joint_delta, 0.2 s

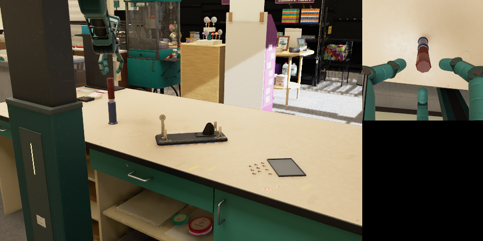R joints -40 42 71 18 -77 154, 497 389 270, 0 0 -100, -38 -93 0, 61, tips 0 -39 152, 34 20 152, -34 19 152. Torso joints 788. Base. Camera -717 -969 543, 76 58 -28, 60 -80 -1

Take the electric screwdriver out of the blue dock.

R499499501500500501501t500500500i500500500m500500500
